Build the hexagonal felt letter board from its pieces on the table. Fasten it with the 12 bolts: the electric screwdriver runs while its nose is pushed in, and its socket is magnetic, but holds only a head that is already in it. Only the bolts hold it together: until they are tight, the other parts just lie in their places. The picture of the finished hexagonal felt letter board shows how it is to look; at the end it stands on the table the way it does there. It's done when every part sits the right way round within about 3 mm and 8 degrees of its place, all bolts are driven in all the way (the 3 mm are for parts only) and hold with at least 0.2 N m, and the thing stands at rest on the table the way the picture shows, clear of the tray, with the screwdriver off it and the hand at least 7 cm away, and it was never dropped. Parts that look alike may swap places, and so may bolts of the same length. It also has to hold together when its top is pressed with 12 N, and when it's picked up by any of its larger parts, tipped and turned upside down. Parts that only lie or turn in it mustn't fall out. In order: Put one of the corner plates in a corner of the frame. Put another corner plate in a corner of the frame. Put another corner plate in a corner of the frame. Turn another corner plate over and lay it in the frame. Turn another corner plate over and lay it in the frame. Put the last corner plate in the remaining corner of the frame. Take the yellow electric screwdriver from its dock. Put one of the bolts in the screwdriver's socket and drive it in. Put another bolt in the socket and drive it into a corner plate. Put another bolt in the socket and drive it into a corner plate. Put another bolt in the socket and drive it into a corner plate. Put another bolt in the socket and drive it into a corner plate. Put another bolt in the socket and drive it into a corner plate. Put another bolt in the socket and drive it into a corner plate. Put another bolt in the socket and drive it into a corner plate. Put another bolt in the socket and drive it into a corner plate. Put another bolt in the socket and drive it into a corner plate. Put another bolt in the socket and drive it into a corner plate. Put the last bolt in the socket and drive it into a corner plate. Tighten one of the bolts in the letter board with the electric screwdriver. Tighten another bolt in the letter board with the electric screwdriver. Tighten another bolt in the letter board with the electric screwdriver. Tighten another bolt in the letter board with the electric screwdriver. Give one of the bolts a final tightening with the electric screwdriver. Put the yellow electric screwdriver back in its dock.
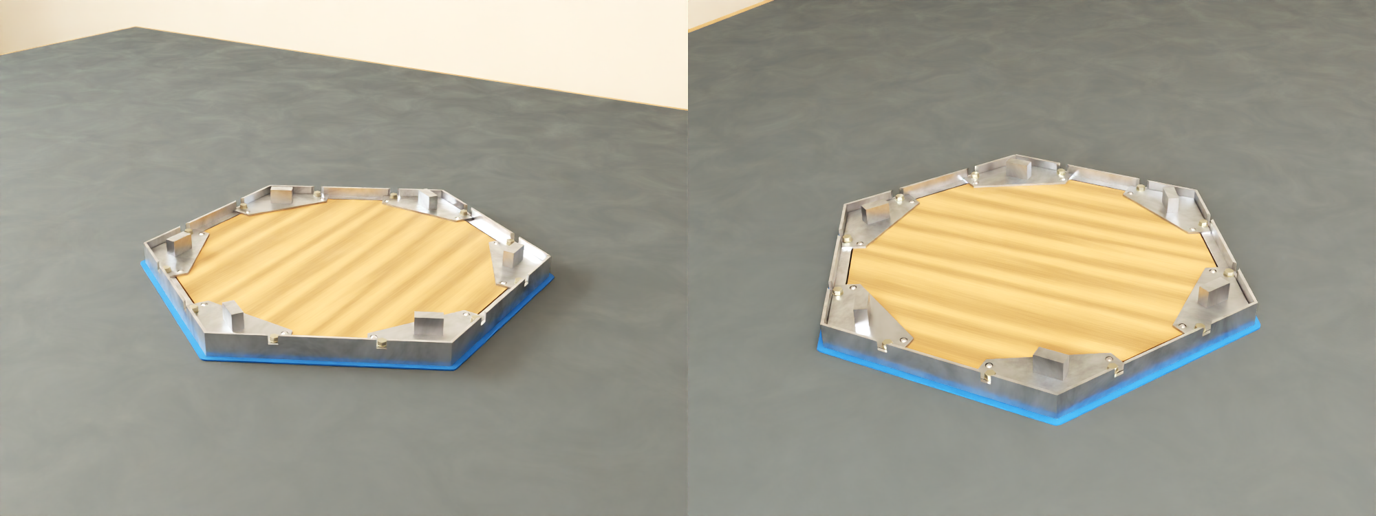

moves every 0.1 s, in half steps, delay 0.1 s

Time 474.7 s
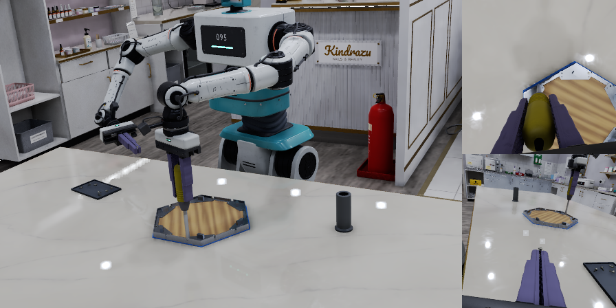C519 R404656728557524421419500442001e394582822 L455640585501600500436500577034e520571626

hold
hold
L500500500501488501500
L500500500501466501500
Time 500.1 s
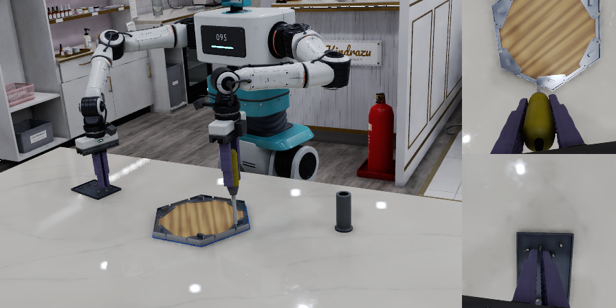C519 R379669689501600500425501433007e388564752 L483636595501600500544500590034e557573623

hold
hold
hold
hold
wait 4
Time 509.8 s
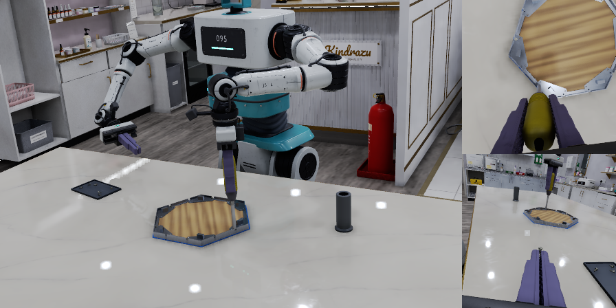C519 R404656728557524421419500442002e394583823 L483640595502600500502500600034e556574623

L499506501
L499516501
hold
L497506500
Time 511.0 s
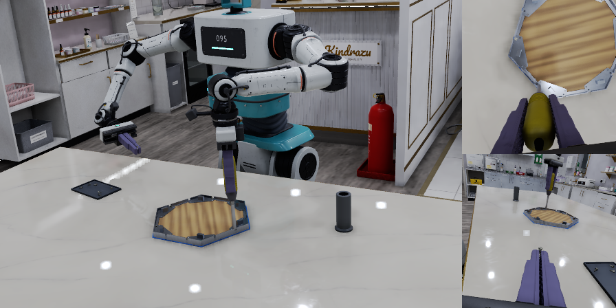C519 R404656728557524421419500442002e394583824 L483640595502600500502500600034e556575623

L499510501
L499520501
L500510500
L500494500
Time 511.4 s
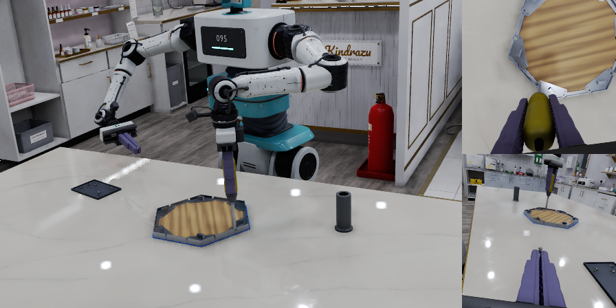C519 R404656728557524421419500442002e394583824 L483641595502600500501500600034e556575623

L500494500
hold
hold
hold
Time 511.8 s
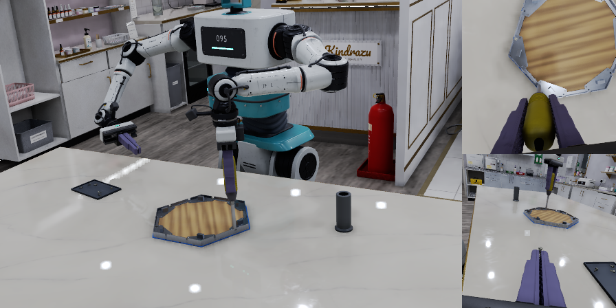C519 R404656728557524421419500442002e394583824 L483640595502600500502500600034e556575623

hold
L499502501
L499514501
L500518500
L499504499
L499492499
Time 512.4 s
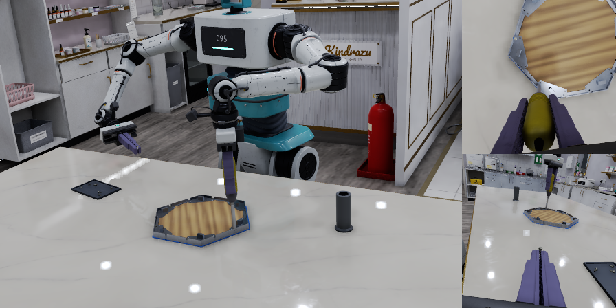C519 R404656728557524421419500442002e394583824 L483641595502600500502500600034e556575623

L499494499
hold
hold
hold
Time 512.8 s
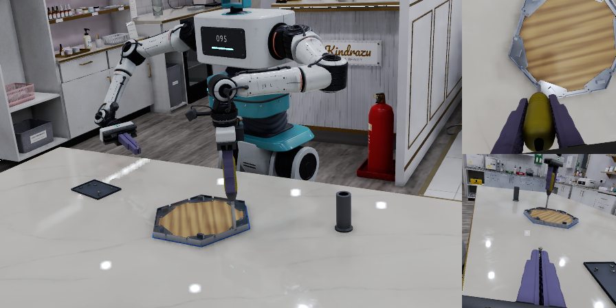C519 R404656728557524421419500441002e394583824 L483640595502600500502500600034e556575623

hold
L500504500
L500518500
hold
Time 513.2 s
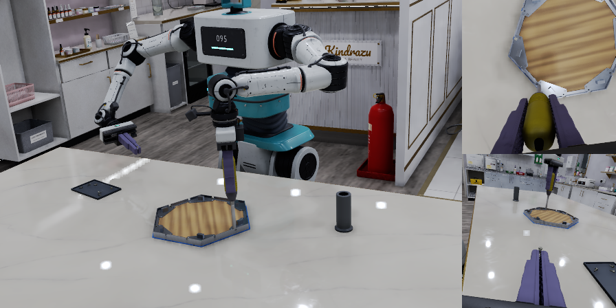C519 R404656728557524421419500442002e394583824 L483640595502600500502500600034e556575623

L500500500
L501494501
L501496501
hold
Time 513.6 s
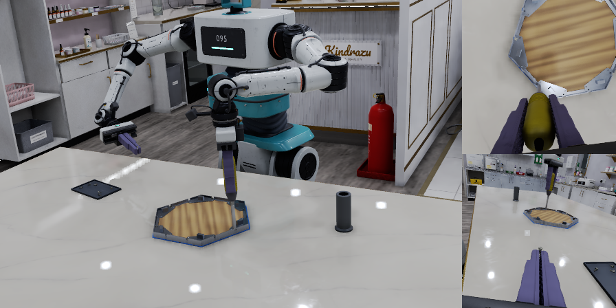C519 R404657728557524421419500442002e394583824 L483640595502600500502500600034e556575623

hold
hold
L500500500
L500510500
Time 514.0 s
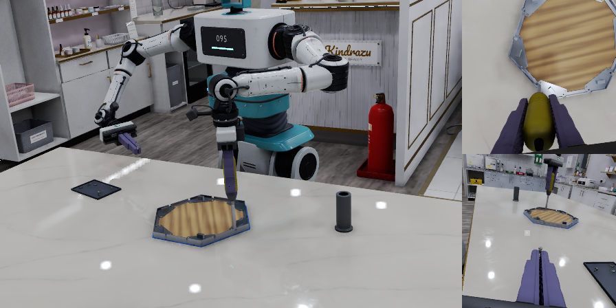C519 R404656728557524421419500442002e394583824 L483640595502600500502500600034e556575623

L500520500
L500512500
L500496500
L500494500
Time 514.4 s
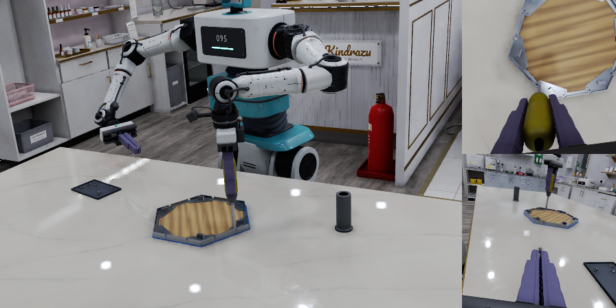C519 R404656728557524421419500442002e394583824 L483641595502600500501500600034e556576623

hold
hold
hold
hold
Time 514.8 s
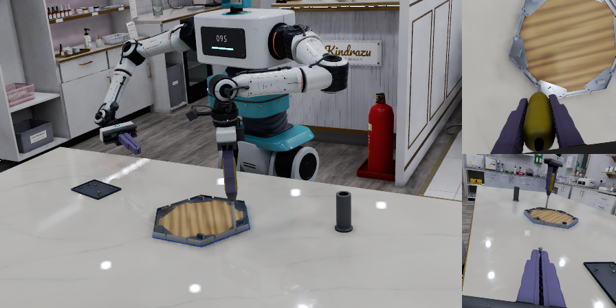C519 R404656728557524421419500442002e394583824 L483640595502600500502500600034e556575623

L500500500500504500500
L499500501500522500500e500492500
L499502501500546500500
L499502501500576500500
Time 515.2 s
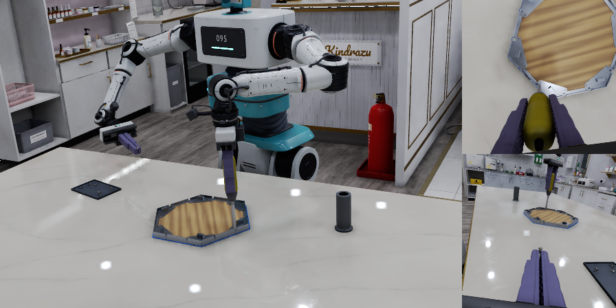C519 R404656728557524421419500442002e394583823 L483640595502600500509500600034e556575623

L499500501500598500500
L501500501501606501500
L501500501501608501500e504494498
Re499500499 L500500500501608501500
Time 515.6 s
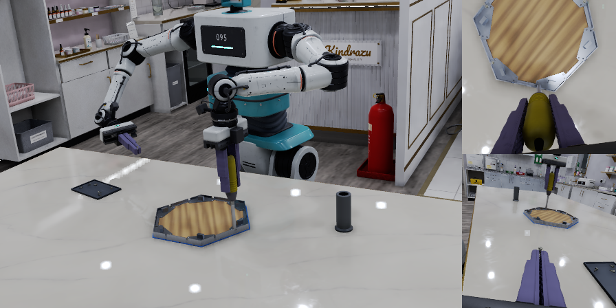C519 R404657728557524421419500442002e394583823 L481640598502600499569500572034e556574623

L499502501500608500500
R500500500 L499502501500608500500
L499502501500608500500
L500502500501608501500
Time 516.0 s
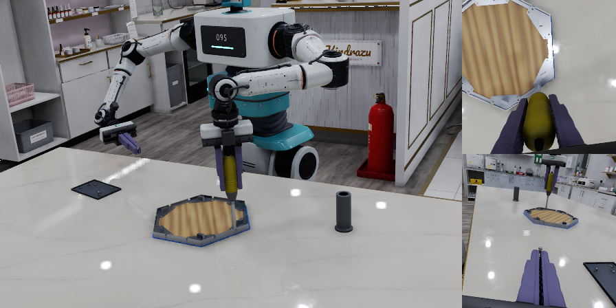C519 R404656728557524421419500441002e394583823 L482640601501600498600499499034e557573623

L500502500501608501500
L500500500501608501500
L500500500501608501500
L500500500501608501500e500494500
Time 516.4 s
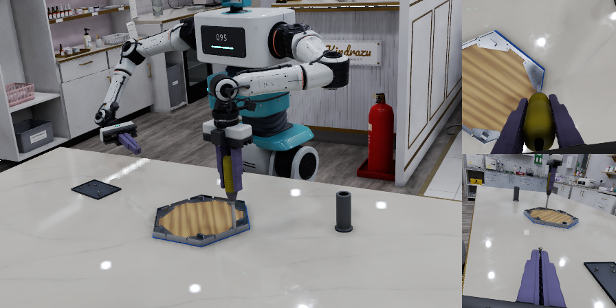C519 R404657728557524421419500442002e394583823 L485640603499600498567499426034e557573623

L499500501500608500500
L497500500500608500500
L499500499501610501500
L499500499501610501500
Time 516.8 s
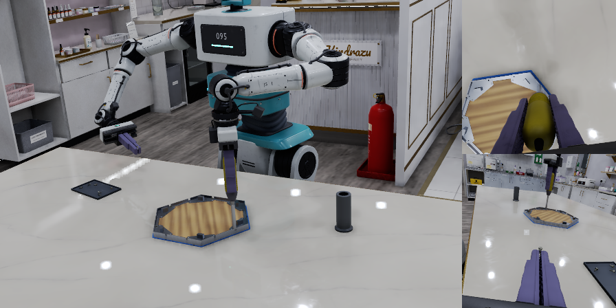C519 R404657728557524421419500442002e394583823 L488640602499600499492499400034e557573623

L499500501501608501500e501494499
L497500500501608501500
L497500500501608501500
L499500501501608501500
